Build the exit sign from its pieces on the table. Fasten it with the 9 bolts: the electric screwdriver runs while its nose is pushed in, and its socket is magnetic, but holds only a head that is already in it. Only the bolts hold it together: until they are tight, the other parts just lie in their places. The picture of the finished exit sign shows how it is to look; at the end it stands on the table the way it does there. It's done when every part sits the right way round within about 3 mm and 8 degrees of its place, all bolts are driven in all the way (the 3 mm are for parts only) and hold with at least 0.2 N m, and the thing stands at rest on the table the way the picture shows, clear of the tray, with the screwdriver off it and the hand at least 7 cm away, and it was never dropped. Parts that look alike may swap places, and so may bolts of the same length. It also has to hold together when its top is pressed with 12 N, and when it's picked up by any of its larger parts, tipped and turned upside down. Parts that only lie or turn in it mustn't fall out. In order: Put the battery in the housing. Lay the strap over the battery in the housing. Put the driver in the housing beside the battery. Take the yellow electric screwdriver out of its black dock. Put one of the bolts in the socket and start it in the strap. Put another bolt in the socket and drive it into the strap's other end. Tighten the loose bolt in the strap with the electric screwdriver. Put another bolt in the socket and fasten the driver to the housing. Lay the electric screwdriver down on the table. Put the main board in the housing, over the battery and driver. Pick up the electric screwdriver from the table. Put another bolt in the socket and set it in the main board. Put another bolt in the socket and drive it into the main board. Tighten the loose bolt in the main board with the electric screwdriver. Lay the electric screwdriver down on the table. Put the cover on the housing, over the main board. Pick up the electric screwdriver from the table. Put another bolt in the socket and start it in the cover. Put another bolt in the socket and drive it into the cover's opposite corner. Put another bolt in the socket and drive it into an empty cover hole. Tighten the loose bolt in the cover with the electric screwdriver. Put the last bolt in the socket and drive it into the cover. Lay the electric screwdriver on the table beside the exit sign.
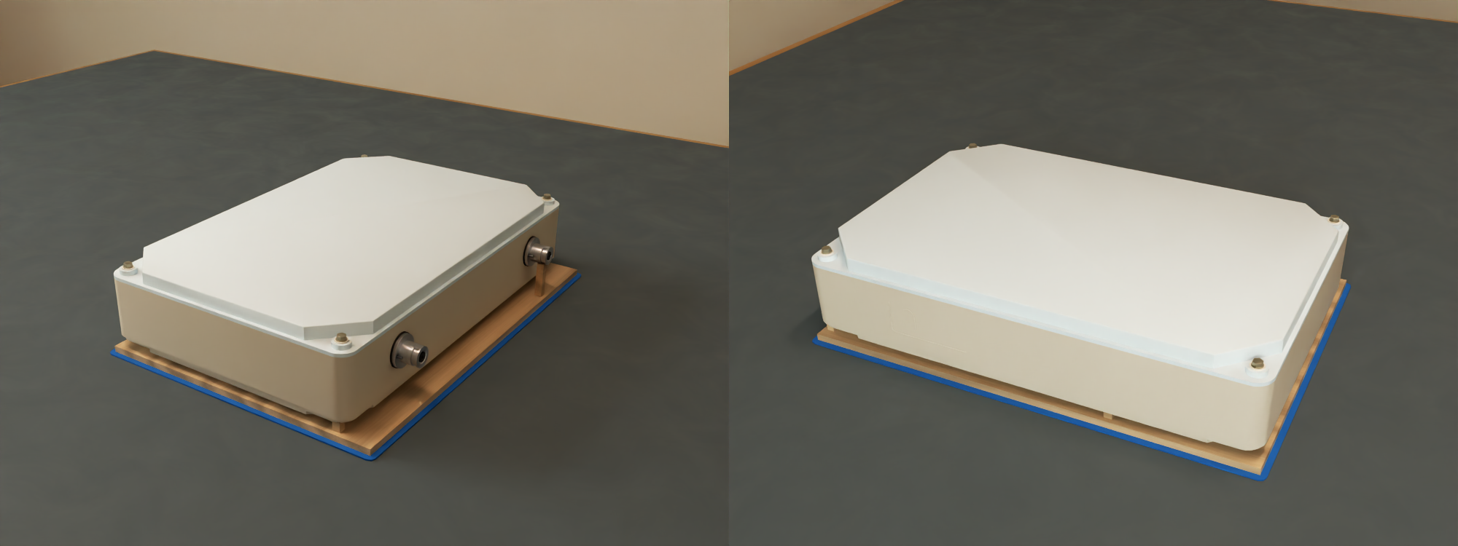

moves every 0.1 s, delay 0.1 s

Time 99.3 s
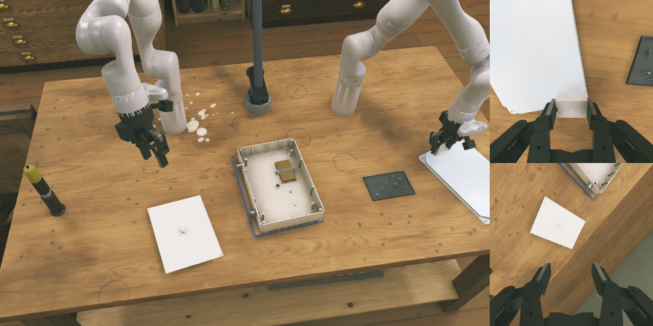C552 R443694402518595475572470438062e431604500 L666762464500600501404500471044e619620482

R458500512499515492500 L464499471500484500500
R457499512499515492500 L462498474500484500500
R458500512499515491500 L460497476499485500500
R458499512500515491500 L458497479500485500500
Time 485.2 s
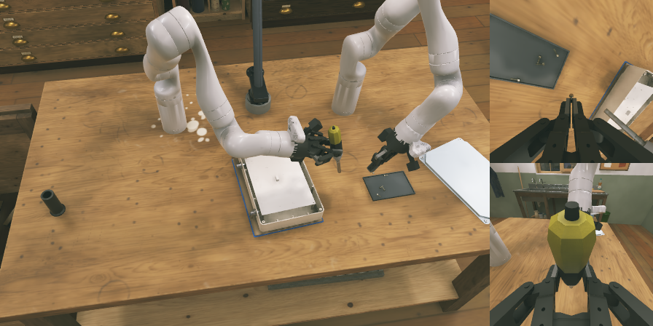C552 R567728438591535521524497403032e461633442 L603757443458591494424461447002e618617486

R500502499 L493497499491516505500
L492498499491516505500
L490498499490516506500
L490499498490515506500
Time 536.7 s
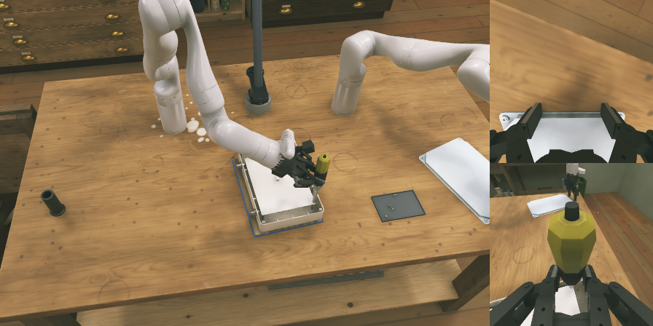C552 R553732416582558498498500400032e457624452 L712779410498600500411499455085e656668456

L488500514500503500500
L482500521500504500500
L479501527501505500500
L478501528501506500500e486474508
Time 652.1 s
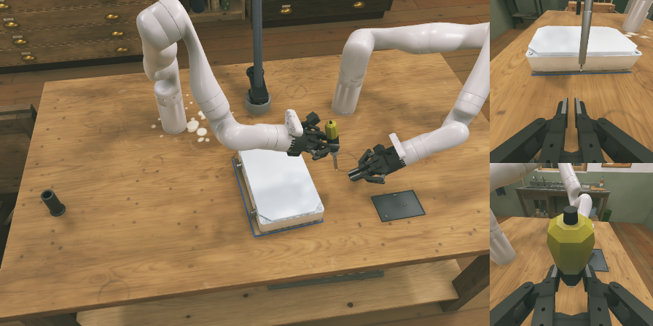C552 R562721440590538523526498403032e456629446 L590765438416553489484496599010e686667495

R455481519499494505500 L524501491510496484500e461453485
R451492519499494505500 L523501491509495484500
R450498519499495504500 L522500490509494484500
R448500520500495504500 L523501490508494484500
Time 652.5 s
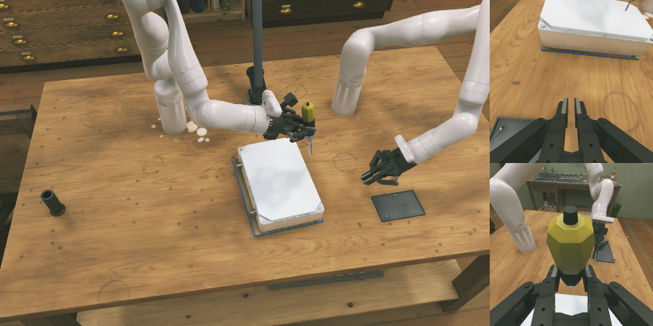C552 R543713448585545528533498406032e445617461 L600765435431572492475487596010e671647490

R447501521500494505500 L522501490508494484500
R448502521499494505500 L522502491508494484500
R449503521499494505500 L522502490507493484500
R448503521499494504500 L523502491506493483500
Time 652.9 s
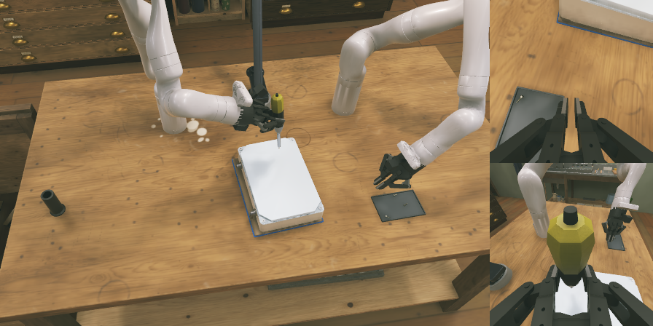C552 R521714457579551533539499408032e437611471 L610766430450587496463483591010e655635485

R450505521499494504500 L523502491506493483500
R456512519499495504500 L523501491506493483500
R465516515500496504500 L524502492505492483500
R476516510500497503500 L524500491504492483500
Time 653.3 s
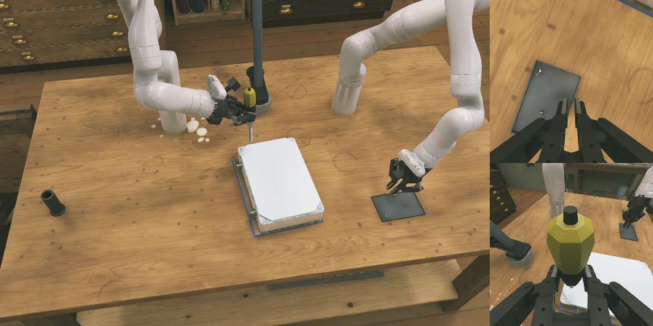C552 R502717465574556537546499411032e432608479 L620767427472596499449486585010e639629479

R487513506500497502500 L524501492505492483500
R494510502 L524501491504492483500
R498507500 L521504493503493484500
R499505500 L514509495502496489500
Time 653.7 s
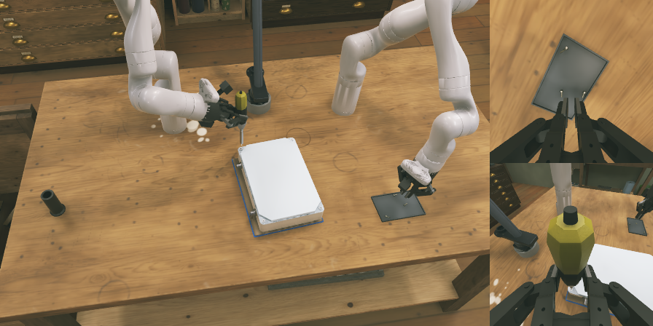C552 R497722467571558539548500413032e431609476 L631767423495600503437495577010e625627474

L506513497501498495500
hold
L500503500500500499500
hold
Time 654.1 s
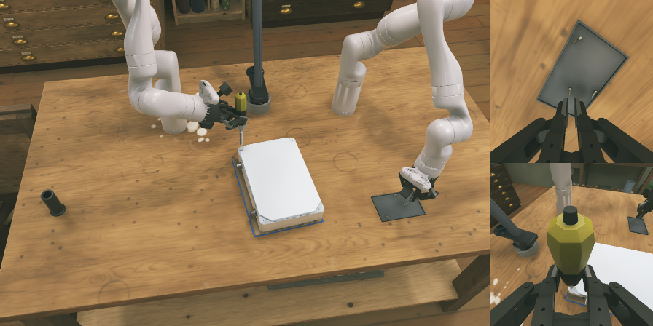C552 R497723467571558539548500413032e431610475 L633770422502600504434498575010e619629469

hold
hold
hold
hold
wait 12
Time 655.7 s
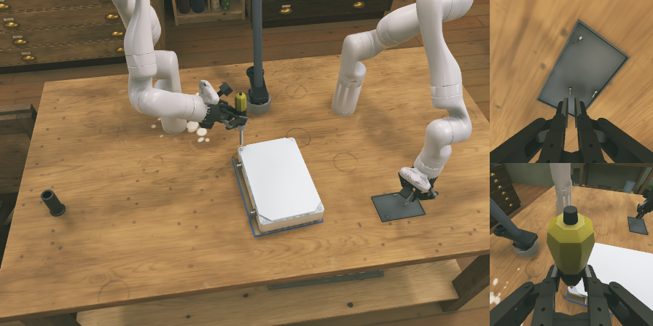C552 R497723467571558539548500413032e431610475 L633771422502600504434499575010e619629469

hold
hold
R499501500 L500504500500503500500
R499503500 L501508500500506500500
R499503500 L502512500500506500500
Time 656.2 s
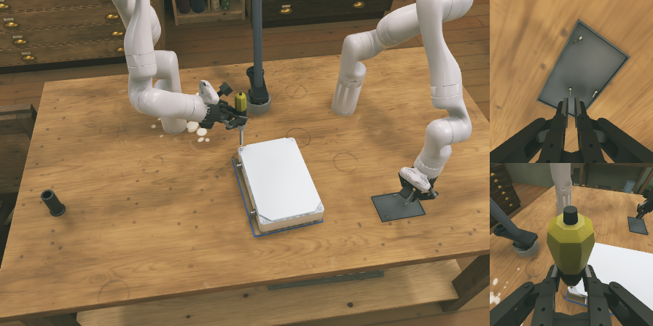C552 R496724467571558539548500413032e431610475 L633771422502600504436499576010e619629469

R500502499 L502511499499505500500
R500501499 L500508499
R500501500 L499505500
L499503500
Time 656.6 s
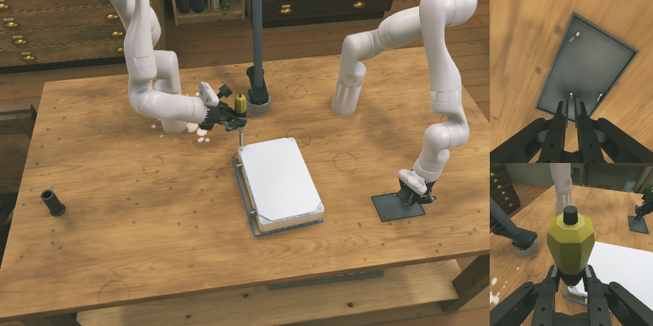C552 R496725467571558539548500412032e431611473 L634775422503600503441499581010e621631467

R499500500 L499503500
hold
hold
R500499500 L500499499500500500490
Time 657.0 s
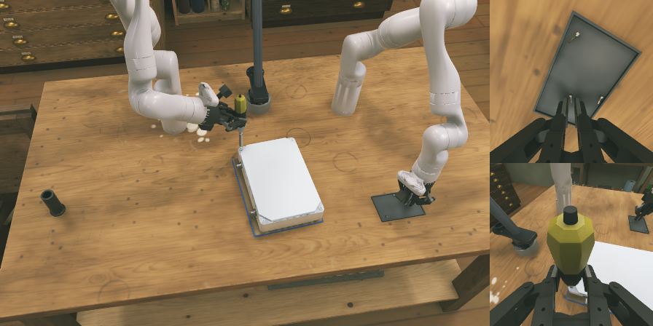C552 R496725467571558539548500413032e431611473 L634777422503600503441499581010e621632466

hold
hold
L500500500
hold
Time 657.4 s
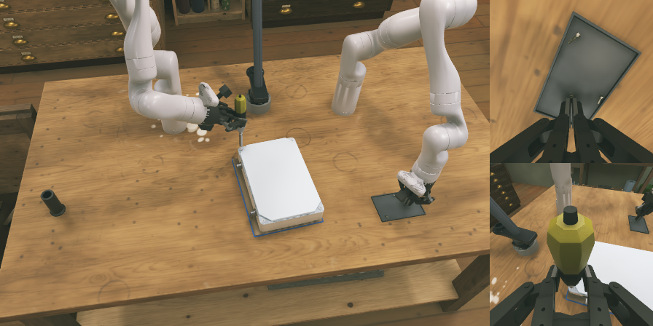C552 R496725467571558539548500413032e431611473 L634776421503600503441499581002e621632466

hold
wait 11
R499501499
R499502499
R500502500
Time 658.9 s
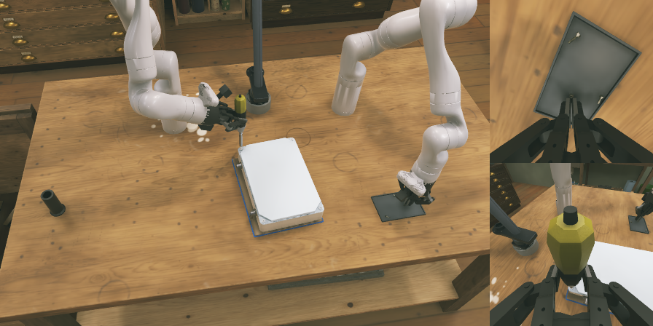C552 R496726467571558539548500413032e431611472 L634776421503600503441499581002e621632466

R500502500
hold
hold
hold
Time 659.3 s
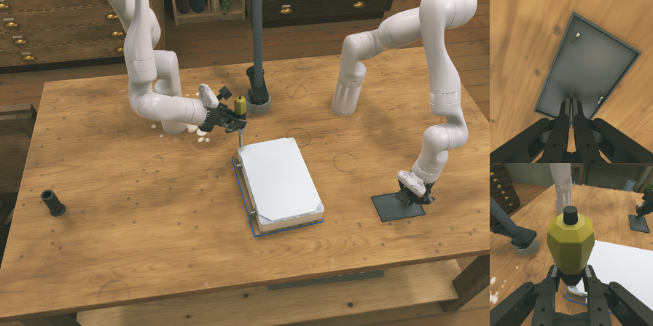C552 R496727467571558539548500413032e431611471 L634776421503600503441499581002e621632466

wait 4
R500500500
R500503500
R500505500
hold
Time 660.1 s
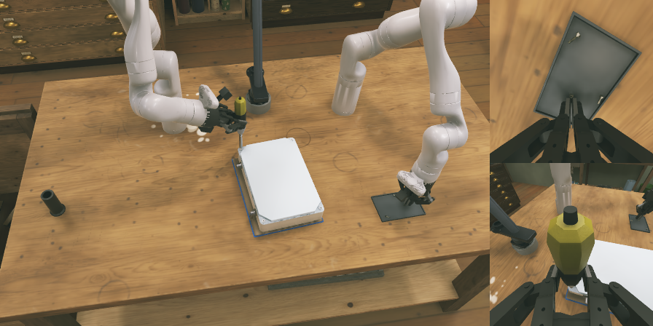C552 R496728467571558539548500412032e431612470 L634776421503600503441499581002e621632466

hold
hold
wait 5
R500501500
R500503500
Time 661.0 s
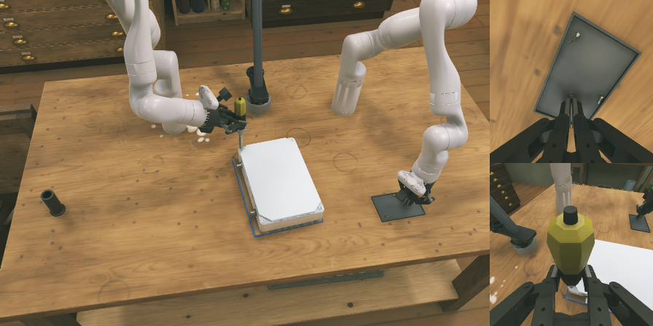C552 R496728467571558540548500413032e431612470 L634776421503600503441499581002e621632466

R500504500
hold
R500503500
hold
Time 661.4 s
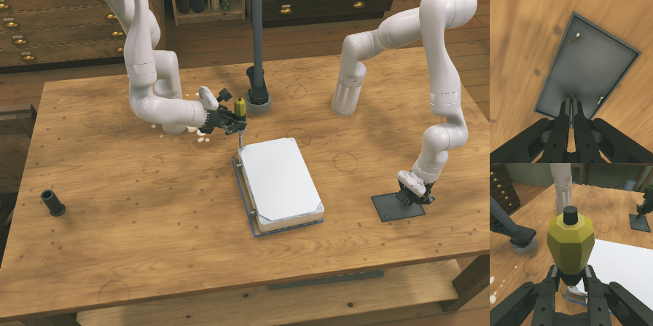C552 R496729467571558540548500413032e431612469 L634776421503600503441499581002e621632466

R500503500
hold
hold
hold
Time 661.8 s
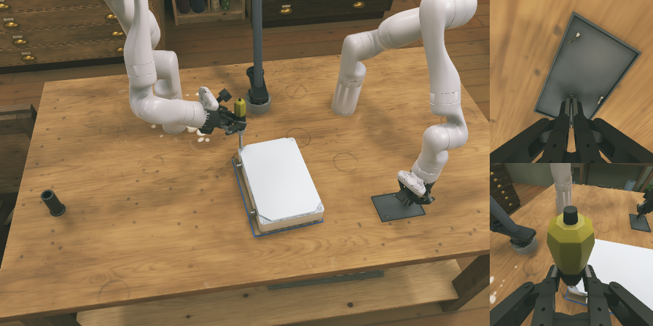C552 R496729467571558540549500413032e431612468 L634776421503600503441499581002e621632466

hold
hold
hold
hold
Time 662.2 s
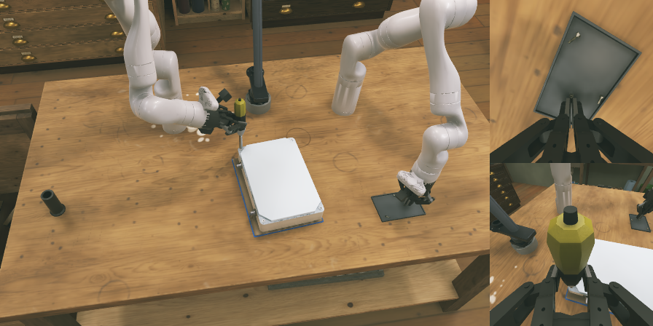C552 R496729467571558540548500413032e431613468 L634776421503600503441499581002e621632466

hold
hold
hold
hold
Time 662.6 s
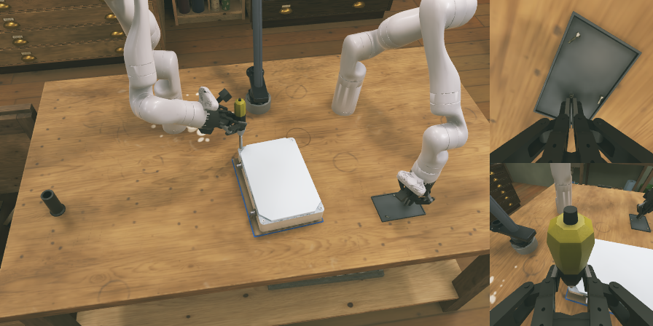C552 R496729467571558540548500413032e431613468 L634776421503600503441499581002e621632466

hold
hold
R500500500
R500498500
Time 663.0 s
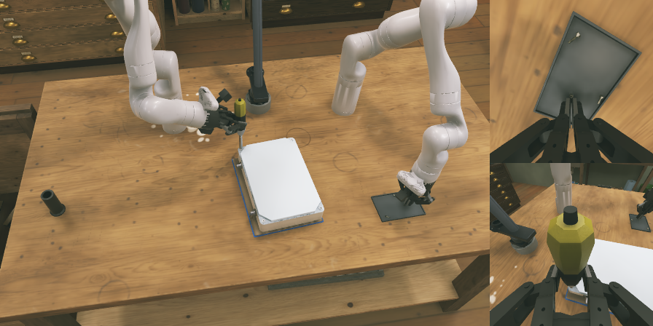C552 R496729467571558540548500413032e431613468 L634776421503600503441499581002e621632466

R500498500
hold
hold
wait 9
R500497500 L498493501500501501500
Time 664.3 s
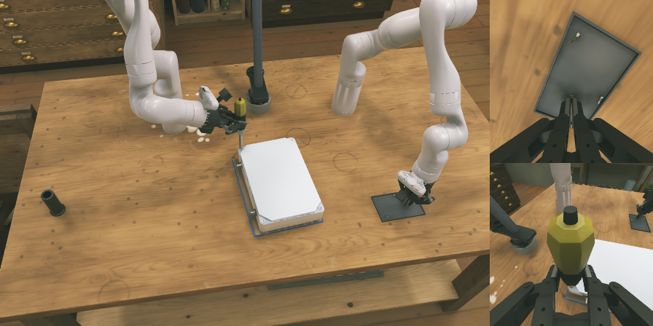C552 R496728467571558540548500413032e431612469 L634776421503600503441499581002e621632466

R500492500 L494485503500502504500
R505480499500501500500 L486484504498504509500
R512469497500501499500 L478492508498505514500e526496517
R526469492501502497500 L474497510497507517500
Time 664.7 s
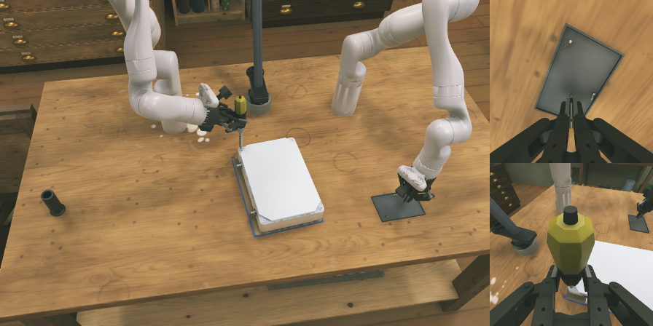C552 R497725467571558539548500412032e431610473 L631772422497600502444497583002e624629470

R538477486502504496500 L473499510496507518500
R546487482502505495500 L473500510496507518500
R547495479502505494500 L472500510495507518500
R547498479502505494500 L472498509494507518500
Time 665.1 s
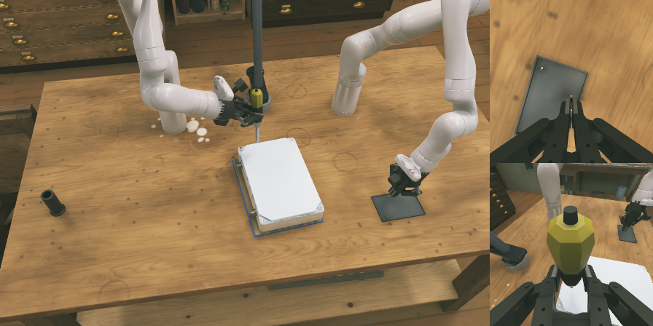C552 R511715461575555537544500410032e434609477 L619771426473596499454489588002e638630477

R548498479501506495500 L471497510494507518500
R550498480501506495500 L471496509494506518500
R551499480501506495500 L471498510494506518500
R550499480501506495500 L472499510493506518500
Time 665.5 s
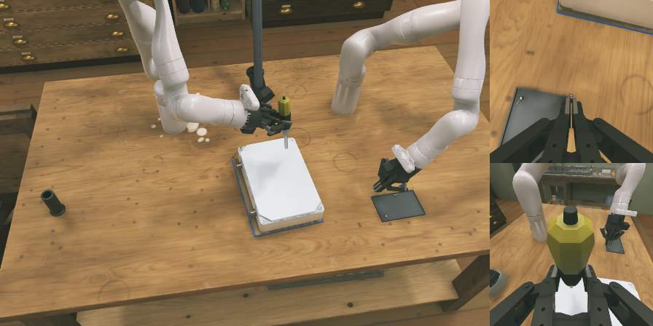C552 R532714453582548533537499407032e440614466 L607770430451587495467487593002e655637483

R549498478500506495500 L474499510493506518500
R547503477500506495500 L474499510492505518500
R544511479501505495500 L474498509492505518500
R535520483501505495500 L474497509492504517500e535544511
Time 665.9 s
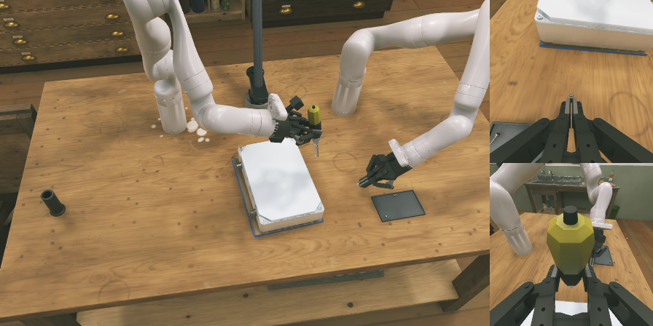C552 R553715444587542527530498405032e449620456 L595769434430571492478490597002e673651488

R526526487500505495500 L475497508492504516500
R517526491500504497500 L479498507493503513500
R510521496500502498500 L484499505495502510500
R505512498500501499500 L490499504496501507500
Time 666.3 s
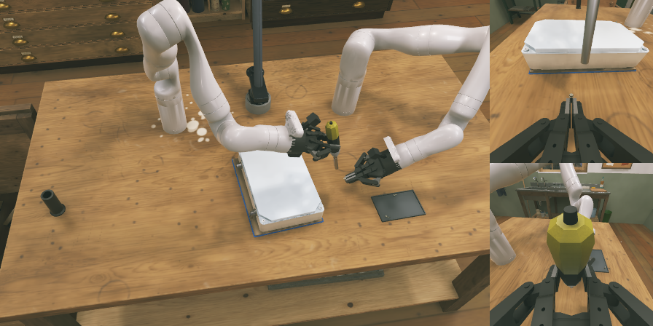C552 R565724438591536522525498403032e456630444 L585768438416553489486497599002e686669492

R503508500 L494499503497501504500
R502504500 L498499502499500502500
R501503500 L499499501500500502500
hold
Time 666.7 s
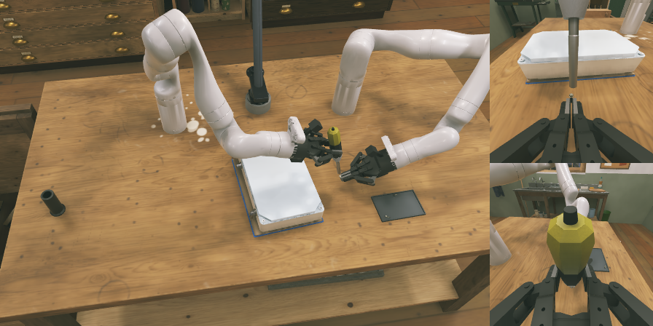C552 R567729438591535522524498403032e458634441 L582767439412546488487500599002e689676494

R500500500
hold
hold
hold
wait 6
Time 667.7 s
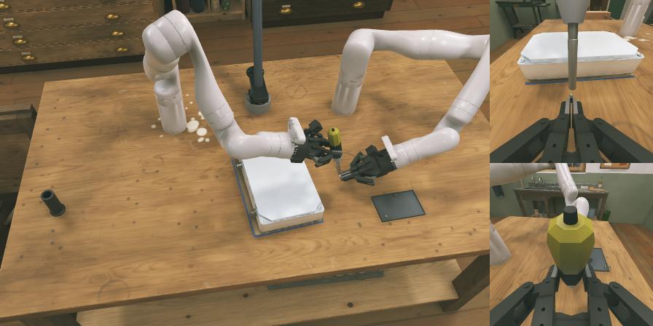C552 R567729438591536522524498403032e459634441 L582767439412545488487500599002e690677494

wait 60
R501501500
R503503500
R504505500 L500499500
R503505500
R502504500
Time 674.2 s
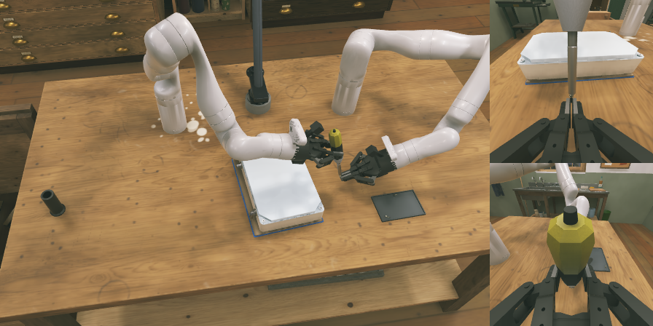C552 R568731438591535522524498403032e460635440 L582767439412545488487500599002e690677494

R502501500
R501500500
R498501500
R498501500
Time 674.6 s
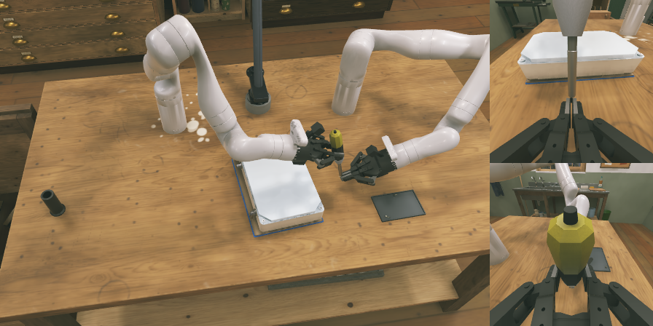C552 R568731438591535522524498403032e460636439 L582767439412545488487500599002e690677494

R501501499
hold
R499501499
hold
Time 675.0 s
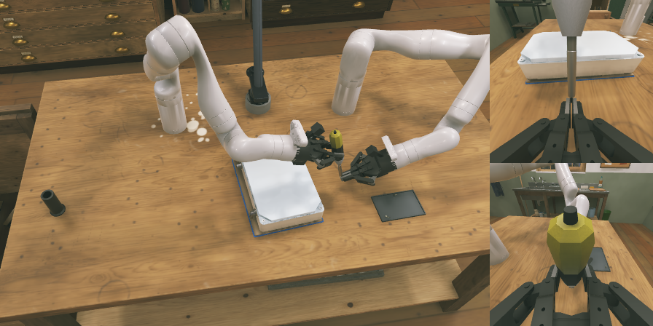C552 R568731438591535522524498403032e460636439 L582767439412545488487500599002e690677494

R501501499
R502500500
R499501500
hold
